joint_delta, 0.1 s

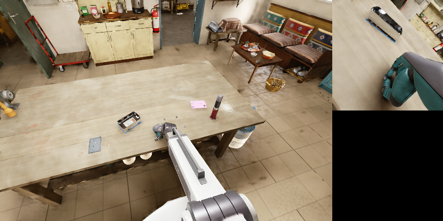R joints 1 64 37 25 -32 -39, 616 44 -2, 0 0 -100, 94 35 0, 0, tips 18 36 103, 19 59 103, 7 33 75, -8 29 68, -17 31 60. Torso joints 685. Base. Camera 30 149 904, 66 -19 -73, -27 -96 0

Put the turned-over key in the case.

R501502499499498500500t500502499i500497500m500500501r500500499l501500501 B500500500
